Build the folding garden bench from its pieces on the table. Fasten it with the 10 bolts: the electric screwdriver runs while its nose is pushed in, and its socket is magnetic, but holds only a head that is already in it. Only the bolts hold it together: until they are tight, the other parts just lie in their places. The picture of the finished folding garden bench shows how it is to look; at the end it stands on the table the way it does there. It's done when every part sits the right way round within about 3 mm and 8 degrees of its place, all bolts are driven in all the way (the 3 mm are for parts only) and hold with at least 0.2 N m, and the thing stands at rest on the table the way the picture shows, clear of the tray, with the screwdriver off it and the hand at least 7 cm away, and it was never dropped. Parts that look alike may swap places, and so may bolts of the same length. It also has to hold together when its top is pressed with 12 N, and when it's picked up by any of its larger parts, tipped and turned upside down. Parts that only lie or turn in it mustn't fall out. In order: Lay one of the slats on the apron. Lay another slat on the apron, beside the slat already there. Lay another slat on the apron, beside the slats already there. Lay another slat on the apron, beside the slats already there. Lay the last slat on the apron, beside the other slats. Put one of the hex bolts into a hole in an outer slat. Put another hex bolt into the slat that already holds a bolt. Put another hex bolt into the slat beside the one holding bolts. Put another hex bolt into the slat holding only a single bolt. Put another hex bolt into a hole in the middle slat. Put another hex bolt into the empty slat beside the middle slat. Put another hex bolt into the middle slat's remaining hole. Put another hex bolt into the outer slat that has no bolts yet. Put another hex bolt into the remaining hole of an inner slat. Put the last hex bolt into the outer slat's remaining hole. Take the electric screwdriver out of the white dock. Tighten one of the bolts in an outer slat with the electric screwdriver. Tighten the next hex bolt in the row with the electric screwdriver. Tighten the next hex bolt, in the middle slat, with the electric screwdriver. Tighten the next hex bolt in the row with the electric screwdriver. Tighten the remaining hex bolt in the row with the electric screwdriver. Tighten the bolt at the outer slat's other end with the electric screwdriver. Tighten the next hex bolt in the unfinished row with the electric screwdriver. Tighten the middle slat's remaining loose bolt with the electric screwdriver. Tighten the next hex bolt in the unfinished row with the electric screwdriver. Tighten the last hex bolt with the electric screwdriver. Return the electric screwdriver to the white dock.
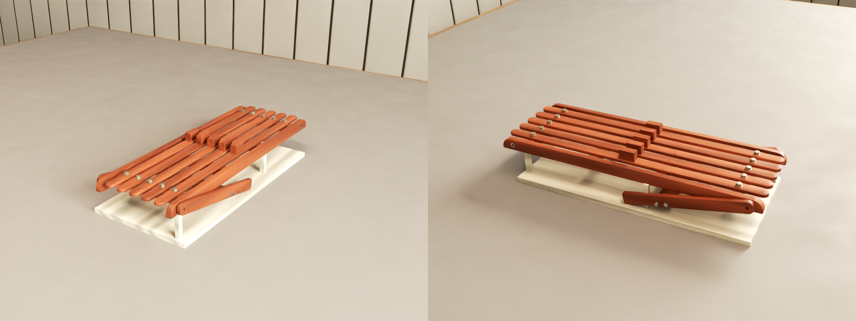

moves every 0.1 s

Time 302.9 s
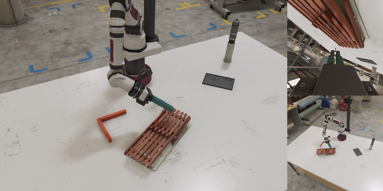C538 R524677454584552486494533594006

R467499458507516488500
R467500458507516488500
R467502458507516488500
R467503458506516488500
R468504459506515489500
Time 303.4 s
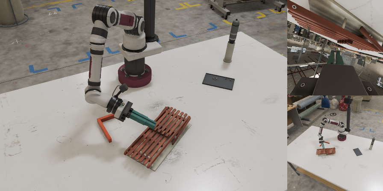C538 R507677432588535468527519594006

R470505461506515489500
R474506467506513491500
R479508473505511493500
R486510482503507495500
R493513492501504498500
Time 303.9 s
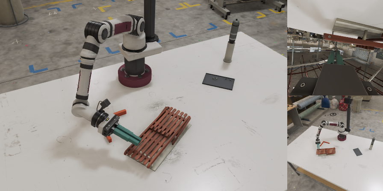C538 R494681416585525453547505588006

R498510497
hold
hold
hold
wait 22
R500501499
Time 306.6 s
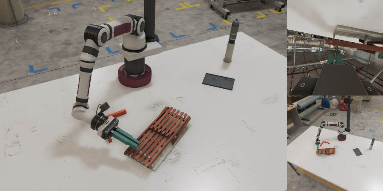C538 R494683416584525452548505587006

R499503498
R499504498
R500503499
R500502500
R500502500
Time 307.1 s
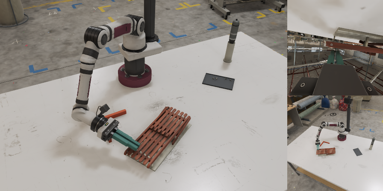C538 R494685415584525452548505587006

R500502499
hold
R500501500
hold
R500502501
R500503500
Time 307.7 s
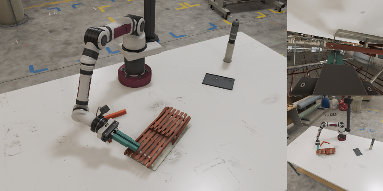C538 R494686415584525452548505587006

R500502500
R500502500
R500502500
R500502501
hold
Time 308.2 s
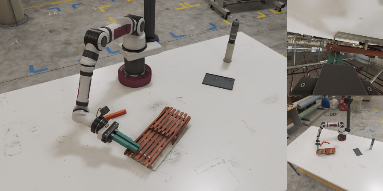C538 R494687415584525452548505587006

R500501500
hold
hold
hold
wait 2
R500500500500500499514
